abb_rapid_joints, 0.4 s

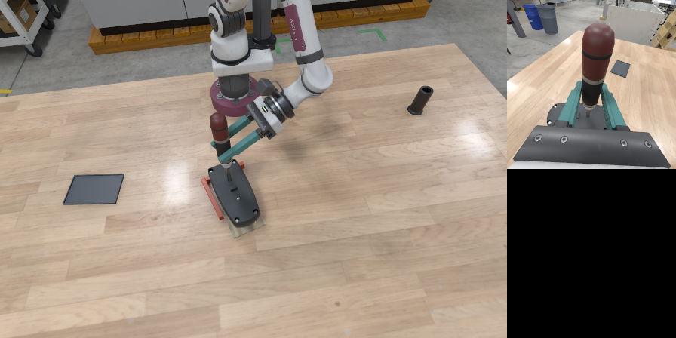R joints -26 30 118 -95 87 -59, 380 -57 208, 27 -86 -43, -96 -30 0, 34. Camera 769 -24 697, -56 5 -83, 14 99 -3
MoveAbsJ [-25.8,30.4,117.6,-94.5,87.1,-58.6], vmax, fine, tool0;
g_MoveTo 33.6;

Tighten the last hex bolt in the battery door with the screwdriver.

MoveAbsJ [-25.7,31.1,117.7,-94.4,86.6,-57.8], vmax, fine, tool0;
g_MoveTo 0.0;
